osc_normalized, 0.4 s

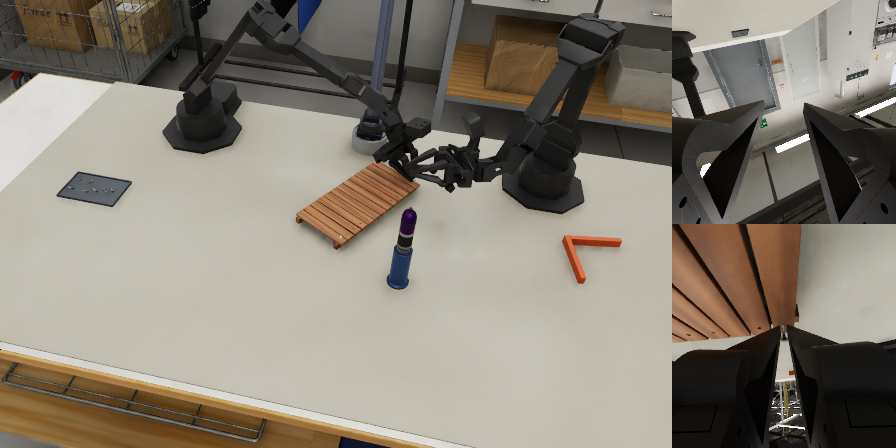R 161 133 40, 27 53 -80, -86 50 4, 6. L 333 134 196, 34 -94 1, 91 33 26, 36. Camera 1261 138 887, -72 -12 -69, -21 98 4

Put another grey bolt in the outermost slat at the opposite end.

[0.002, 0.001, -0.018, 0.000, 0.000, 0.000, 0.94, 0.000, 0.000, 0.000, 0.000, 0.000, 0.000, -0.08]
